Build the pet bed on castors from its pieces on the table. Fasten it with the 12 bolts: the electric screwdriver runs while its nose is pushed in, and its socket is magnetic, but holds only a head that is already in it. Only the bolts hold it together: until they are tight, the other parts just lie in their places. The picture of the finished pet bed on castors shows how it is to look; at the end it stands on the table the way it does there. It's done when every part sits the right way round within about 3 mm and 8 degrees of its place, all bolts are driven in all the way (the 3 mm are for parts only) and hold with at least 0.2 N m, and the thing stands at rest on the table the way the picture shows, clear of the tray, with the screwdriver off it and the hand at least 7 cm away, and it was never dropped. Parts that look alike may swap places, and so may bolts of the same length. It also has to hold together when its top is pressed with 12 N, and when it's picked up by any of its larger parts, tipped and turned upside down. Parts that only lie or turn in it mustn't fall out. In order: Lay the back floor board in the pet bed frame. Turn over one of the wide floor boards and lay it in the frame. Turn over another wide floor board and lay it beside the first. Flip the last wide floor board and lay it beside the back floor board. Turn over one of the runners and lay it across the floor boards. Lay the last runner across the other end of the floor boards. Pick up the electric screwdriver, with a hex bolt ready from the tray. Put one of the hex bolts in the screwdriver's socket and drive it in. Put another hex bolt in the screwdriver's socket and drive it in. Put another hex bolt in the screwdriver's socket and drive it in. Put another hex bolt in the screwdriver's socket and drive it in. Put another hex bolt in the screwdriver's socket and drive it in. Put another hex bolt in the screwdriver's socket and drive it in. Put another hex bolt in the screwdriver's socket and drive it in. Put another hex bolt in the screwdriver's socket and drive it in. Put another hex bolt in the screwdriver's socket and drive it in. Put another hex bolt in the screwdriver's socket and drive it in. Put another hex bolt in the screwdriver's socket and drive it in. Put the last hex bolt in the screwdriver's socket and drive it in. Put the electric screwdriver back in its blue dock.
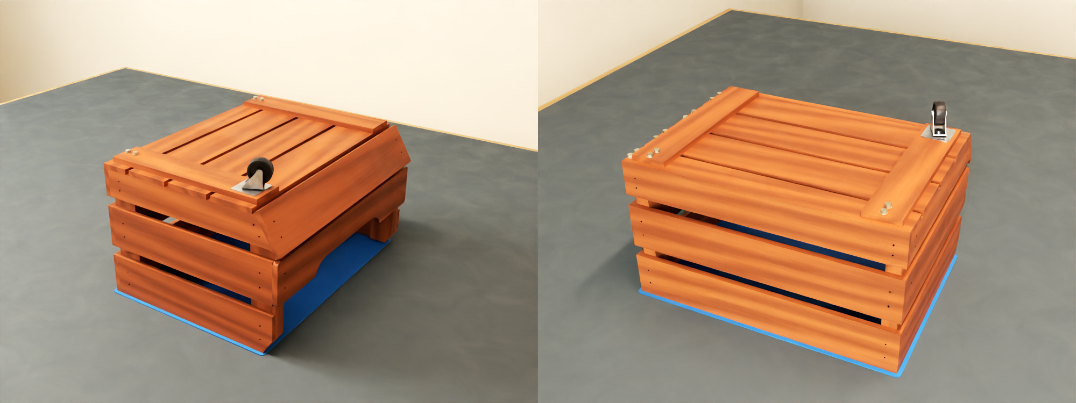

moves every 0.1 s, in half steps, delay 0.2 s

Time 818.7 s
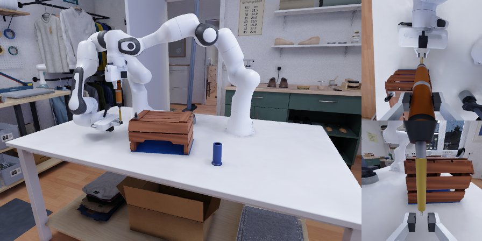C517 R411592545597504478478500403018e377478596 L412540545497600500517501599031e532474558

R456496535500484506496 L557432477
R445500557501470512500 L572432468
R440502576501458518496 L582442465
R437504586501452522500 L588448465
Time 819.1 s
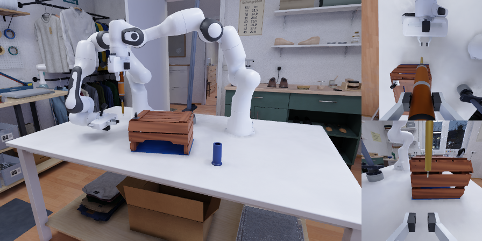C517 R403592551599507485485500401014e376478598 L421527542496600500517501599031e543465558

R435506586499448522500 L590454463
R431508582495444524500 L590460463
R427508579493442524500 L592464458
R420508573491440525500 L594466458
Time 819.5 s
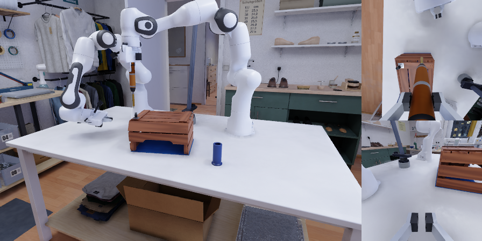C517 R389593569596523519520500402011e378475600 L439517534496600500517501599031e560456560

R414510569489440523503 L594470458
R411508557485440523500 L594474458
R409508552483440521500 L594478458
R406508544481438519500 L596484456
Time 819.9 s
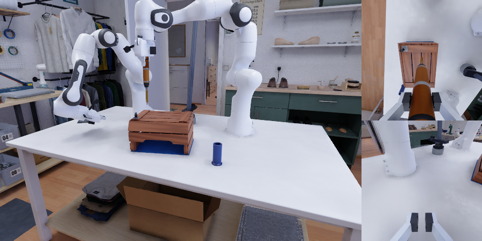C517 R372594584575540553558500418011e381473600 L459510526496600500517501599031e577451563

R406508538481438517496 L595490454
R408508532479440515500 L595500450e565500512
R408508532477440513500 L593508450
R412510529475440512500 L591518450
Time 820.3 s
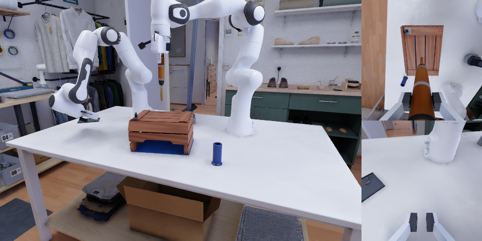C517 R352596592541557571587499450013e384469603 L479508516496600500517501599031e592450567

R417510527474440508500 L587524449
R423510527474440504500 L579536449
R430508530472440502500 L569540454
R438508532472440500500 L548538467
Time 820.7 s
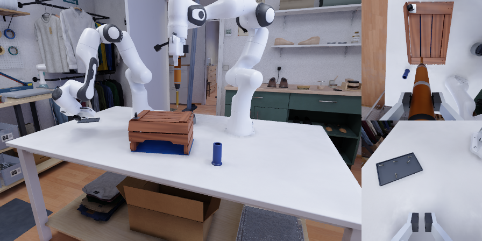C517 R333598598507571570600499491009e386465608 L498513505497600500517501599031e602452570

R446508533472442498500 L527528482
R456510535474442494500 L510516493
R464510538475442489500
R475510544475442487500
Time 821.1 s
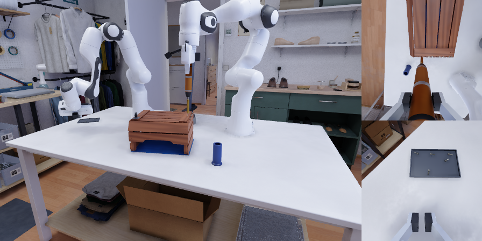C517 R321600605481583553594500534009e387462617 L508521499497600500517500599031e604452571

R483510549477442485500
R493510555479442481500
R501512556481442479500
R505510554485450483500e479506557
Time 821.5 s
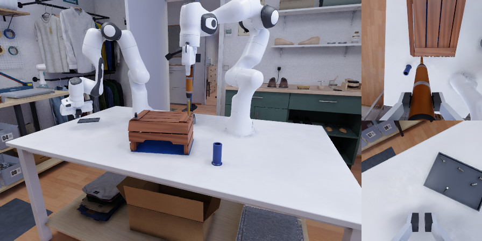C517 R316601614473592528571499571009e384461626 L508521499497600500517501599031e604452571

R509510550487456485500
R513508547489460483500e494502570
R515508549493460482500
R515506549495462484500e511500577
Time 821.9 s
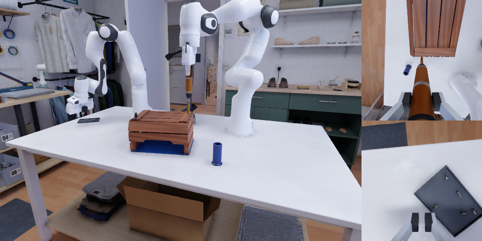C517 R317603625479597510540500592009e381462638 L507521499497600500517500599031e604452571

R517508549495460482500
R521510557497456480500
R525516555497456480500
R519518543499468486500
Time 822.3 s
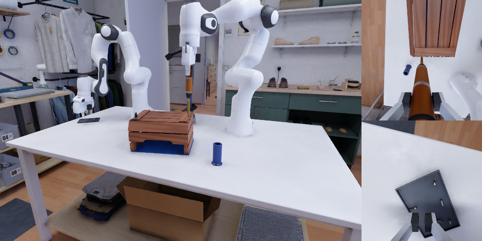C517 R320605636490600501511500599009e383463653 L507521499497600500517500599031e604452571

R512518525502482492500
R505510510502492496500
hold
R500500500
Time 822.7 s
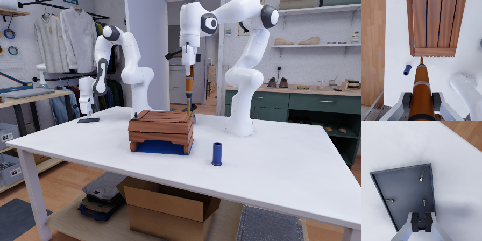C517 R324609644499600500490500599009e383465659 L507521499497600500517501599031e604452571

hold
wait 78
R500506500500498500500 L502500500
R500516500500494500500 L502506500
R502522500500492500500 L502510500
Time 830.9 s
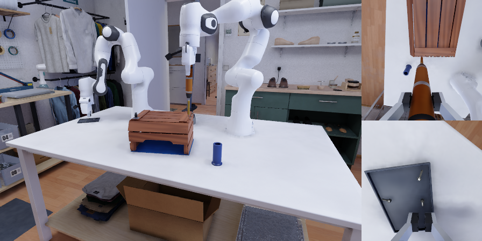C517 R324609644500600500489500599009e382465659 L507521499497600500517501599031e604452571

R500520500500494500500 L502512500
R500514502 L502510498
R500508500 L502510500
L502508500
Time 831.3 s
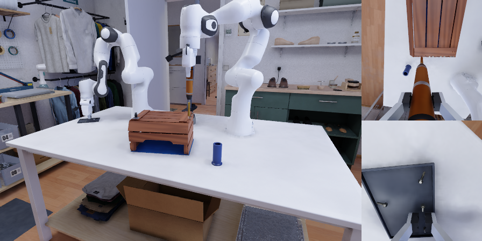C517 R324613644500600500485500599009e379468660 L508523499497600500517501599031e604452571

R500502500 L500506500
R500502500 L500504498
R500504500 L500502500
L500502500
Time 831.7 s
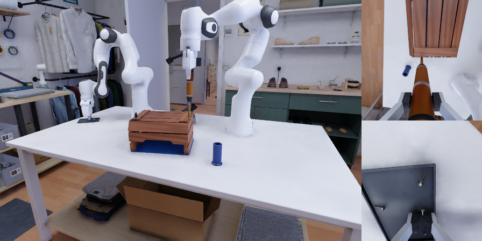C517 R324614644500600500485500599009e378468661 L508525499497600500517501599031e604452571

hold
R500500500 L500500500
R500500500500500500497
hold
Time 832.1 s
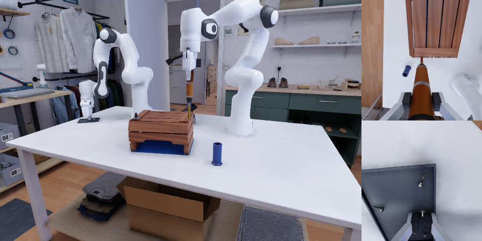C517 R324614644500600500485500599009e378468661 L508526499497600500517501599031e604452571

hold
R500500500500500500497
hold
hold
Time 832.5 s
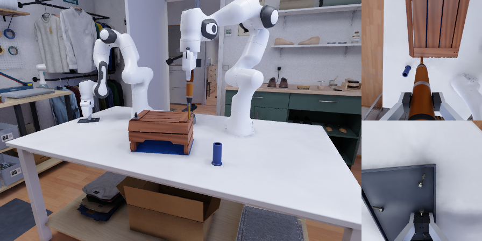C517 R324614644500600500485500599001e378468661 L508526499497600500517501599031e604452571

hold
hold
R500500500500500500505
hold
hold
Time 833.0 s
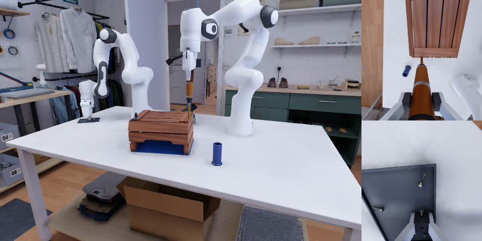C517 R324614644500600500485500599002e378468661 L508526499497600500517501599031e604452571

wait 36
R500498500
R500492500
R498484496500504502500 L502498500
R495476480498512506500
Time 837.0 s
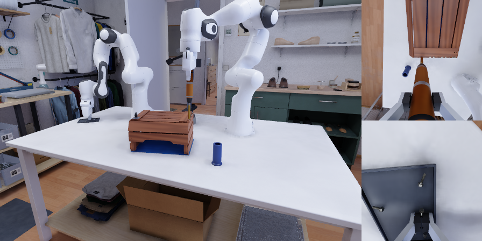C517 R324614644500600500485500599002e378468661 L508526499497600500517501599031e604452571

R494474464499524510500 L502500500
R489476449501534514500
R488480439501542516500e495490442
R488484437503542518500
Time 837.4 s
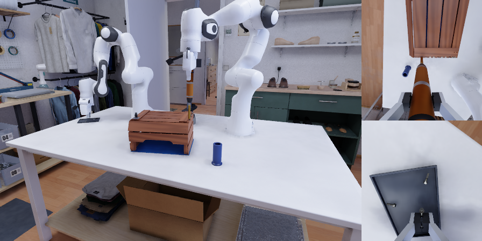C517 R323609639494600500498500600002e380464654 L508526499497600500517501599031e604452571

R491488442503540518500e493494424 L500500500
R493490444503540516500e497496418
R493490442505542516500e507496415 L500502500
R494488438509542515500
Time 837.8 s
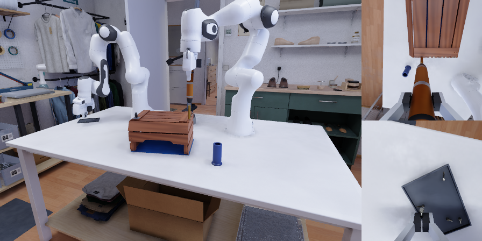C517 R321606626482598505529500596002e380463638 L508526499497600500517501599031e604452571

R498488436513546517500
R500486434515552517500 L500500500
R506486434515556517500
R514486435517556517500
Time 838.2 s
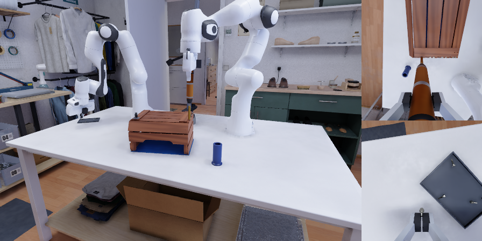C517 R320603613474595519560500580002e384461625 L508527499497600500517501599031e604452571

R522488439521556515500
R529488442523556513500
R537488446523556509500
R545490451524556507500
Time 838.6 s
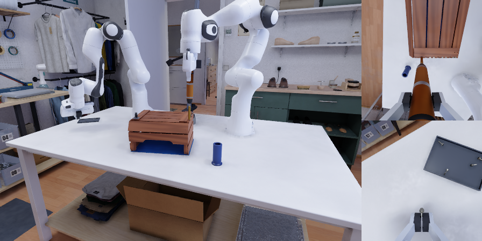C517 R323601600476588542588501548002e388461616 L508527499497600500517501599031e604452571

R553490455524556505500
R562492458524558501500
R568490462524558499500
R574492465526558494500
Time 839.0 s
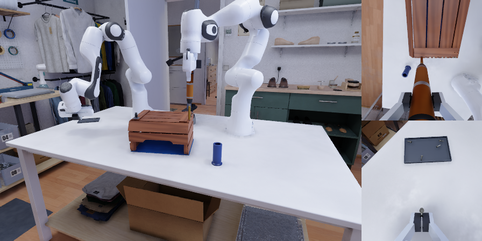C517 R332598590494578562600501508002e388464608 L508527499497600500517501599031e604452571

R578492465526558492500
R584494467523558489500
R586492467521558487500
R588494469521558485500
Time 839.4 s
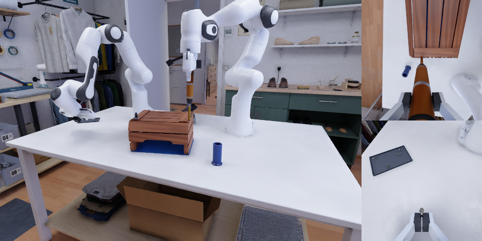C517 R348596583525566571594502466002e386469600 L508527499497600500517501599031e604452571

R590494467519560481500
R592494462517560479500
R592494458515560479500
R591494452513560477500
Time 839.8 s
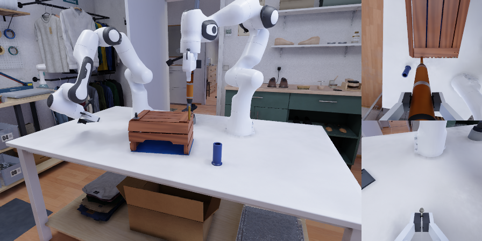C517 R367595576559552562572501430002e384473597 L508527499497600500517501599031e604452571

R587494451509560475500
R585496447507560476500
R582496439505562476500
R580496433502562474500
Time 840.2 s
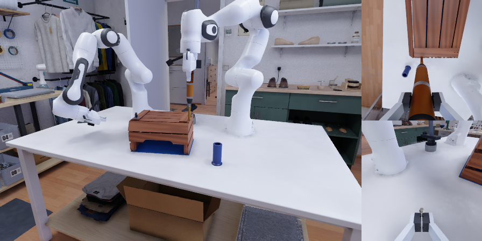C517 R386593566587536535537501407002e382474597 L508527499497600500517501599031e604452571

R576496431501558476500
R572496432499554478500
R563498442497546482500
R544500461497530488500
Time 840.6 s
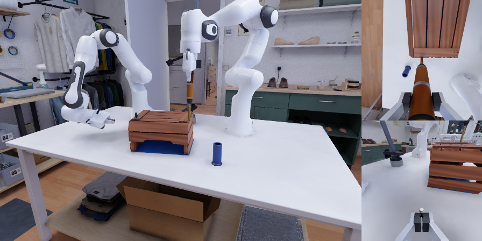C517 R403593552598519497497501400002e381475597 L508527499497600500517500599031e604452571

R527500480498516494500
R509500491
hold
hold
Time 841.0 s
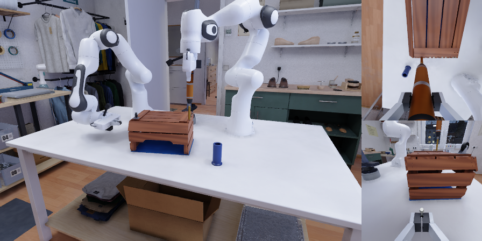C517 R412592545597511479479501402002e381475596 L508527499497600500517501599031e604452571

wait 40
L500502500
L500506500
L500510500
L500512500
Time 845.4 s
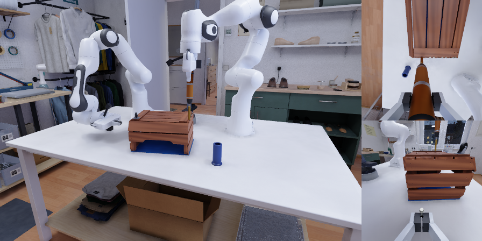C517 R411593545597511478478500402002e381475596 L508527499497600500517500599031e604452571

L502510500
L502510500
hold
hold
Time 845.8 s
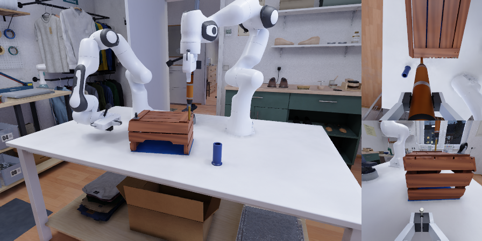C517 R411593545597511478478500402002e381475597 L508528499497600500517500599031e603452571

hold
hold
hold
L500510500
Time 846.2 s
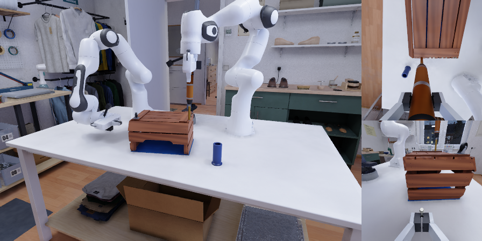C517 R411593545597511478478500402002e381475596 L508528499497600500517500599031e603452570

hold
hold
hold
hold
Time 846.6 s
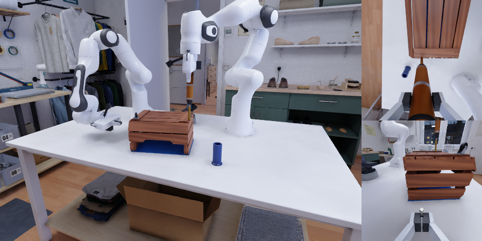C517 R411593545597511478478500402002e381475596 L508528499497600500517500599031e603452570

hold
hold
hold
hold
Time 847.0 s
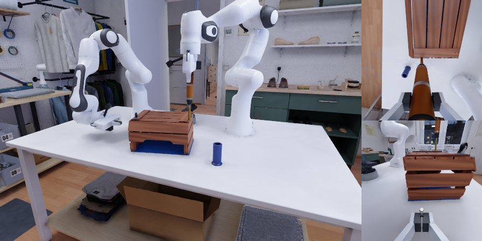C517 R411593545597511478478500402002e381475596 L508528499497600500517500599031e603452570

hold
L500510500
hold
hold
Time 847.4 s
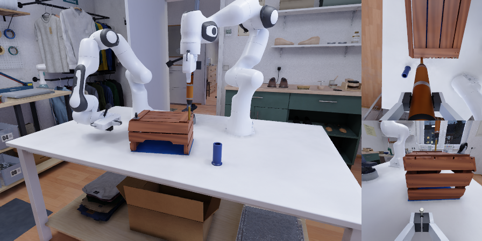C517 R411593545597511478478500402002e381475596 L508529499497600500517500599031e603452570

hold
hold
hold
hold
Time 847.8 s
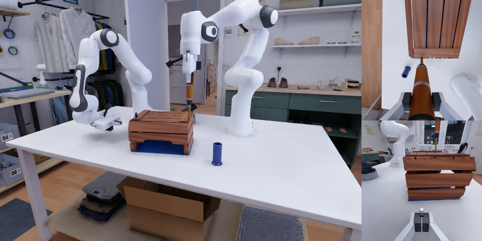C517 R411593545597511478478500402002e381475596 L508529499497600500517500599031e603452570

L502510502
hold
hold
hold
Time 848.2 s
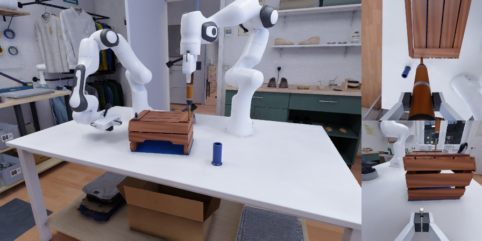C517 R411593545597511478478500402002e381475596 L508529499497600500517501599031e603452570

L500508500
hold
hold
hold
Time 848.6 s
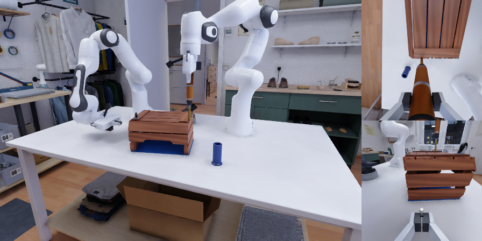C517 R411593545597511478478500402002e381475596 L508529499497600500517500599031e603452570

hold
hold
hold
hold
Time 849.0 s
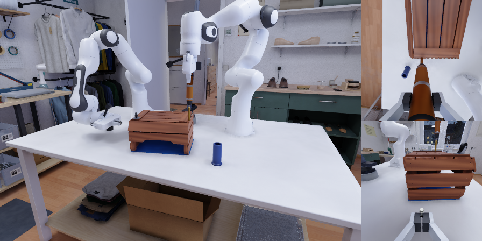C517 R411593545597511478478500402002e381475596 L508529499497600500516500599031e603452570

hold
hold
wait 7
L500504500
L500496500
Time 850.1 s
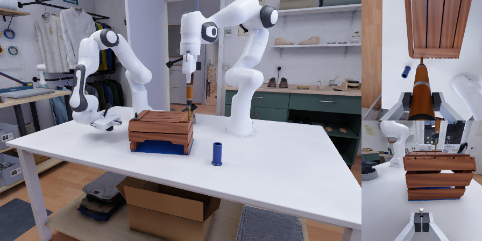C517 R411593545597511478478500402002e381475596 L508529499497600500517500599031e603452570

L498484500
L496470502
L480452503
L454442507
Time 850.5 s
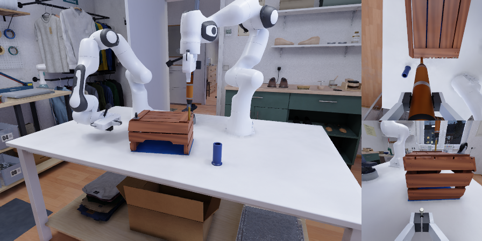C517 R411593545597511478478500402002e381475596 L508526499497600500517501599031e603452571

L431444512
L417450521
L412462533
L411472545
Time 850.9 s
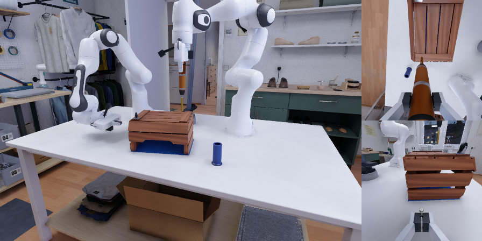C517 R411593545597511478478500402002e381475596 L495515502497600500516500599031e596451568

L413480553
L418488561
L422494565
L422498569
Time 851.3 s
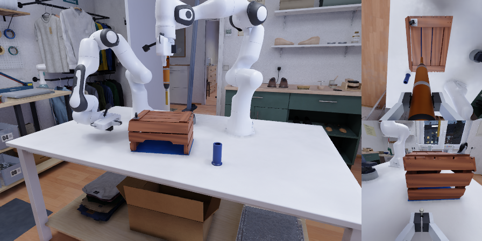C517 R411593545597511478478500402002e381475596 L477510513497600500516501599031e586450565

L422500567
L420504565
L417510559
L415514553
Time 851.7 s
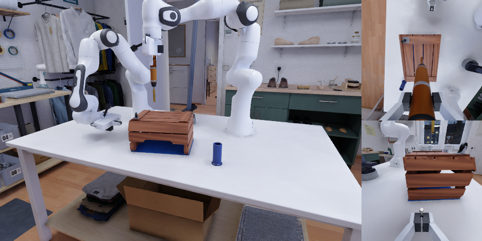C517 R411593545597511478478500402002e381475597 L460511527497600500516501599031e575452563

L413518549
L410522543
L408526538
L408532532
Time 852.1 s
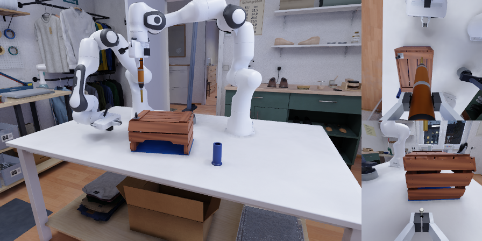C517 R411593545597511478478500402002e381475597 L441515537497600500517501599031e560456560

L411540527e418544497
L415550525
L423558519
L437570512
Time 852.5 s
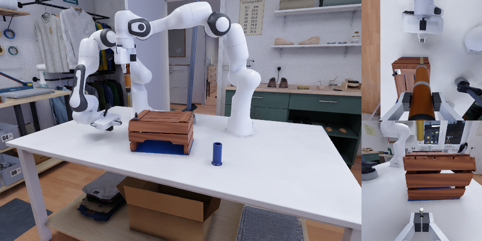C517 R411593545597511478478500402002e381475596 L422523544498600500517500599031e542466559

L454570507
L476554503
L492532498
L498512498
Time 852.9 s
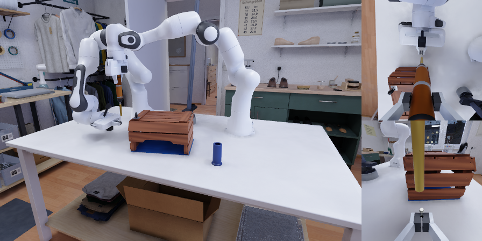C517 R411593545597511478478500402002e381475596 L412537546498600500517500599031e532474558

hold
hold
hold
hold
hold
